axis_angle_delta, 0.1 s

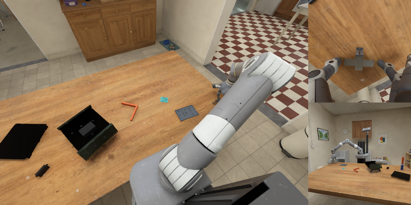R 343 -572 43, 0 0 -100, 80 -59 0, 103, tips 0 -64 176, 30 125 157, 0 62 178, -30 123 158. Base. Camera 8 125 782, 56 -26 -79, -42 -91 0

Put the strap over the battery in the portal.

position: 0.0 0.0 0.0; gripper: 9.9; thumb: 0.0 0.4 0.0; index: 0.0 0.1 -0.1; middle: 0.0 -0.3 0.0; ring: 0.0 0.2 -0.2
base: 0.0 0.0 0.0
